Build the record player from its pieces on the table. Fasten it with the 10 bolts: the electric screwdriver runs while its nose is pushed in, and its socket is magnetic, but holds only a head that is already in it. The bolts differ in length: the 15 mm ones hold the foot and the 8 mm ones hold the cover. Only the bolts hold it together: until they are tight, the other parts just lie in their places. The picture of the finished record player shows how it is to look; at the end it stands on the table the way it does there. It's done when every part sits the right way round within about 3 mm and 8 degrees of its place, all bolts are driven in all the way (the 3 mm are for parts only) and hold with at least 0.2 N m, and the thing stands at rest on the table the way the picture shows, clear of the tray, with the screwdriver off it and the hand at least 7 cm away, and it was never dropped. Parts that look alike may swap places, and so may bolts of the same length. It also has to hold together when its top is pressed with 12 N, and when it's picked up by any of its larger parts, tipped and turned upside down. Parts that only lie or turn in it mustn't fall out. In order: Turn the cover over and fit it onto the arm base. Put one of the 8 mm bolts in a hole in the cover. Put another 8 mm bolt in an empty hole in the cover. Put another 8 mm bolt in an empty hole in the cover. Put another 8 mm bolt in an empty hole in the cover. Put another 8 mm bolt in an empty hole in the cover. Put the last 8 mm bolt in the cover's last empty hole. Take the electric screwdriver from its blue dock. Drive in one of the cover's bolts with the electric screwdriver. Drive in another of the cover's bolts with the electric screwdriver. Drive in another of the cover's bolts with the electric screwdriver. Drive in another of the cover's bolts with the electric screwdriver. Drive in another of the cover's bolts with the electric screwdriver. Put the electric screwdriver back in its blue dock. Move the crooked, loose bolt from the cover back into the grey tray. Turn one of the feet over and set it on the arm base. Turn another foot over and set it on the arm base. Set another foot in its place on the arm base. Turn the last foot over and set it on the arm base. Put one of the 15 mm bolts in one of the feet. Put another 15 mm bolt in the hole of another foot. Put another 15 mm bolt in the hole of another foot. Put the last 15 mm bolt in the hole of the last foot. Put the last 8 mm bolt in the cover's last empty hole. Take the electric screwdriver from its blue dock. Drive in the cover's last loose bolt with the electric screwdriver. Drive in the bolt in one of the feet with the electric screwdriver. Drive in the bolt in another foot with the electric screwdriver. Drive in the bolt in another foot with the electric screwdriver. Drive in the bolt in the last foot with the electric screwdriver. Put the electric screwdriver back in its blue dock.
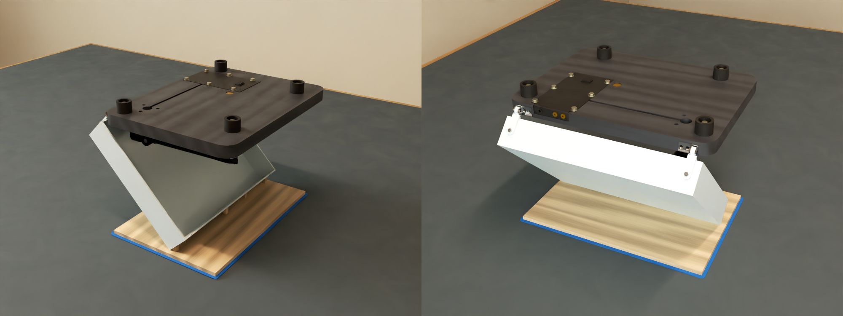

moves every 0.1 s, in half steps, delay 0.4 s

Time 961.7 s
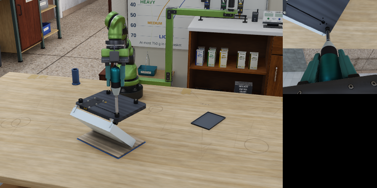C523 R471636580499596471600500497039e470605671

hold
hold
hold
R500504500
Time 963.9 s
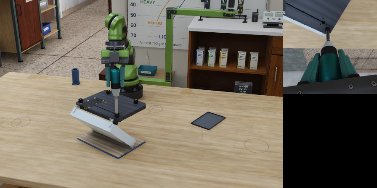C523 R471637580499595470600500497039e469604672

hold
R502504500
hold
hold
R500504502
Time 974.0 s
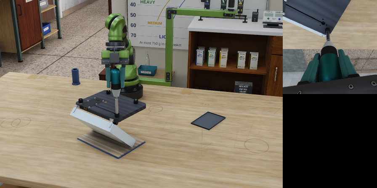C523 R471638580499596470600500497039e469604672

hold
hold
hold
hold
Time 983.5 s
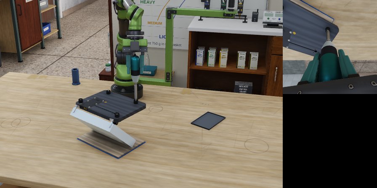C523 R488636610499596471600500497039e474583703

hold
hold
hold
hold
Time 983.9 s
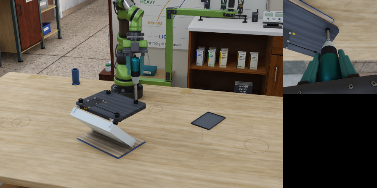C523 R488638610499596471600500497039e474583703

R500500502
hold
hold
R500500500
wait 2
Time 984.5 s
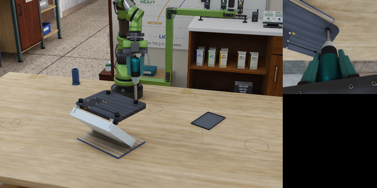C523 R488638610499596471600500497039e474583703

R500500500
R500500498
hold
R498504498
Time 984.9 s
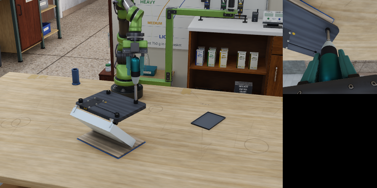C523 R488638610499596471600500497039e474583703

R500506498
R500508500
R500510500
hold
R500508498
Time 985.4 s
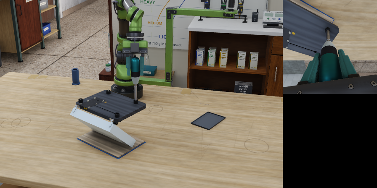C523 R488638610499596471600500497039e474583703

hold
hold
hold
hold
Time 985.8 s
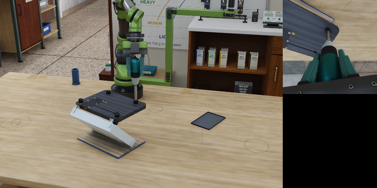C523 R488638610499596471600500497039e474583703

hold
hold
hold
hold
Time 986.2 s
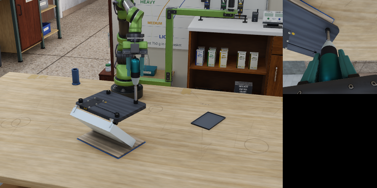C523 R488638610499596471600500497039e474583703

hold
hold
hold
hold
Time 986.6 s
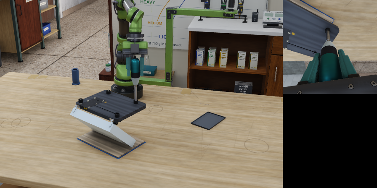C523 R488638610499596471600500497039e474584703

R498506500
hold
hold
R500506500
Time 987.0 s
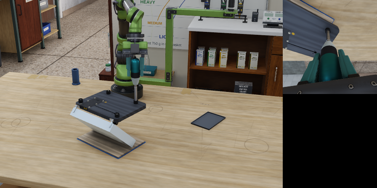C523 R488638610499596471600500497039e474584703

hold
R500508500
hold
hold
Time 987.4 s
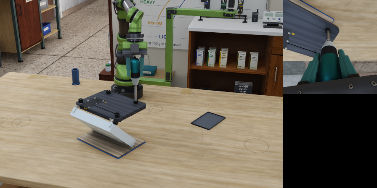C523 R488638610499596471600500497039e474583703

hold
hold
hold
R500508500
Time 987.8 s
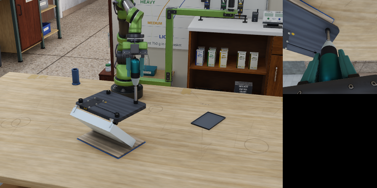C523 R488639610499596471600500497039e474583703

hold
hold
hold
hold
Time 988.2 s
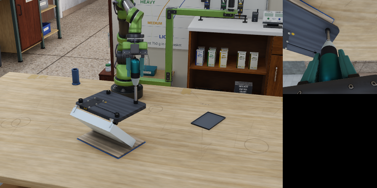C523 R488639610499596471600500497039e474583703

hold
hold
hold
hold
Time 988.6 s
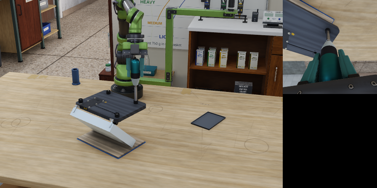C523 R488639610499596471600500497039e474583703

hold
hold
R500508500
hold
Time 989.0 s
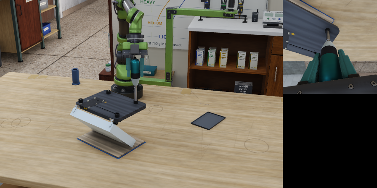C523 R488639610499596471600500497039e474583703

hold
hold
hold
hold
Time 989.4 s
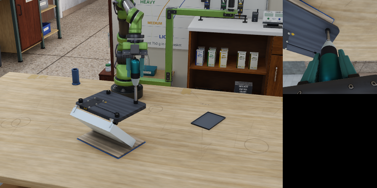C523 R488639610499596471600500497039e474583703

R500508500
hold
hold
hold
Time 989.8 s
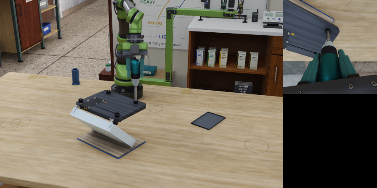C523 R488639610499596471600500497039e474583703

hold
R498508500
hold
hold
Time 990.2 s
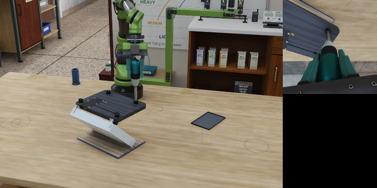C523 R488640610499596471600500497039e474583703

hold
hold
hold
hold
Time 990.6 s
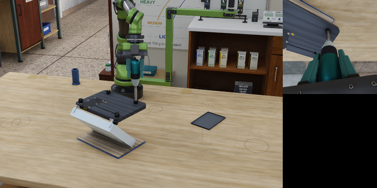C523 R488640610499596471600500497039e474583703

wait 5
R500504500
R500498498
R500494498
R500492500
R498486502
R496482504
R485484513
R472484526
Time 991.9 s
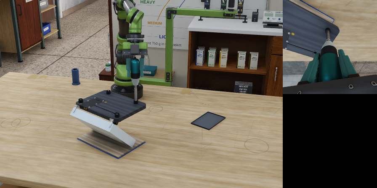C523 R488639609499596471600500497039e474584702

R455484541
R436488553
R425494560
R423496564
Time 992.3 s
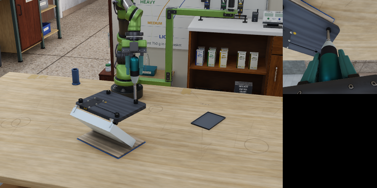C523 R487637611499596471600500497039e473583704

R427500560
R436504553
R452506542
R470506530
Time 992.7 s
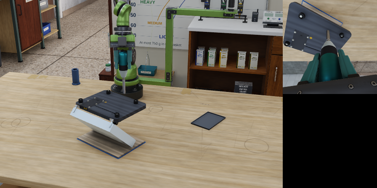C523 R474634621499596471600500497039e473580716

R485504515
R494502506
R500502502
hold
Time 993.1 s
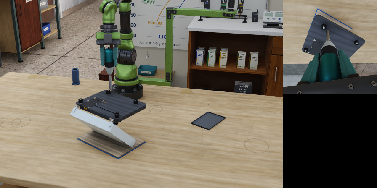C523 R461635633500596471600500497039e475579726

hold
hold
hold
hold
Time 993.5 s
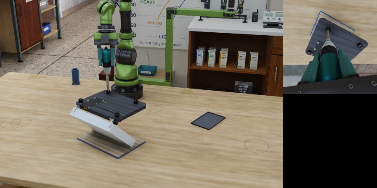C523 R458636635499596471600500497039e475579728

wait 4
R500502500
R500506500
R500508500
R500506500
hold
hold
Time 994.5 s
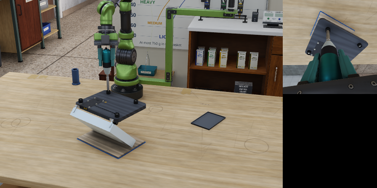C523 R459637635499596471600500497039e475579728

hold
hold
R500502500
R500500500
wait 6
R500502500
R500504500
R500508500
R500510500
hold
hold
hold
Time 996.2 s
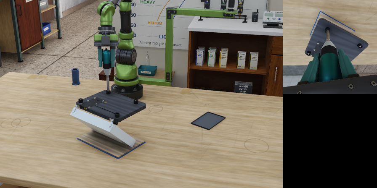C523 R459638635499596471600500497039e475579728

hold
hold
hold
hold
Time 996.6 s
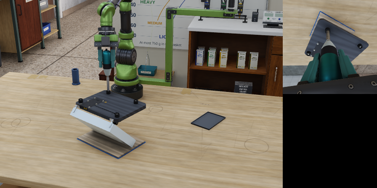C523 R459638635499596471600500497039e475579728

R500508500
hold
hold
hold
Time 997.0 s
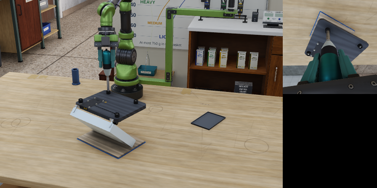C523 R459638635499596471600500497039e475579728

hold
hold
hold
hold
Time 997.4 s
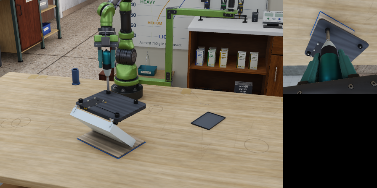C523 R459638635499596471600500497039e475579728

hold
hold
hold
R500508500
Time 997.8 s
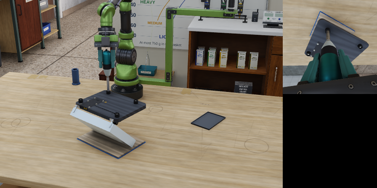C523 R459638635499596471600500497039e475579728

hold
hold
hold
hold
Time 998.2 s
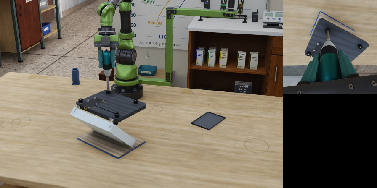C523 R459639635499596471600500497039e475579728

hold
R500508500
hold
hold
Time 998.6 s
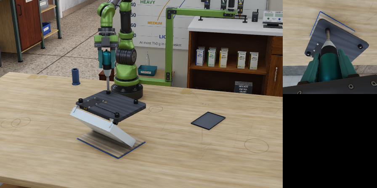C523 R459639635499596471600500497039e475579727

hold
R498506500
hold
R498506502
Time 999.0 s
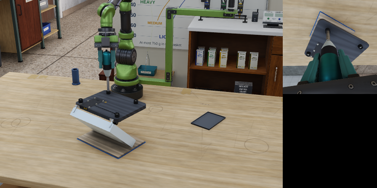C523 R459639635499596471600500497039e475579727

hold
R500508500
hold
hold
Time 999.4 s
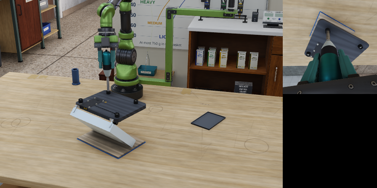C523 R459639635500596471600500497039e475579727

hold
hold
hold
hold
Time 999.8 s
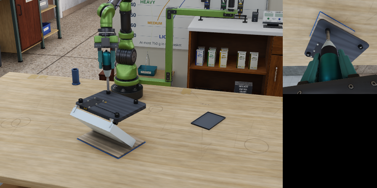C523 R459639635499596471600500497039e475579727

hold
R500508500
hold
hold
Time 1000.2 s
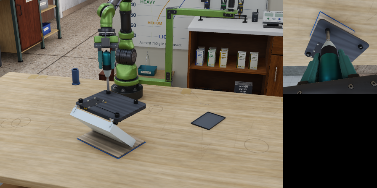C523 R459639635499596471600500497039e475579727

hold
hold
hold
R500508500
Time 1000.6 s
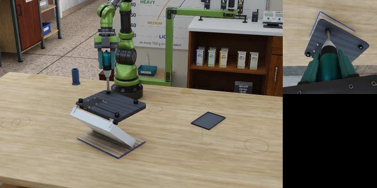C523 R459640635499596471600500498039e475579727

hold
hold
hold
hold
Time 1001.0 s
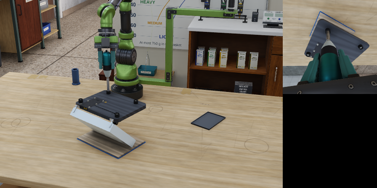C523 R459640635499596471600500497039e475579727

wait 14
R500504500
R500498502
R500488502
R498476504
R493456515502506498500
R488446529502514498500
R480446547504522496500
R471450564506530496500
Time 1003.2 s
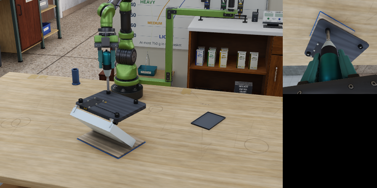C523 R459639635499596471600500497039e475579728

R463460581506538494500e529504542
R460472593508544495500
R460482599508546495500
R458490603508544497500
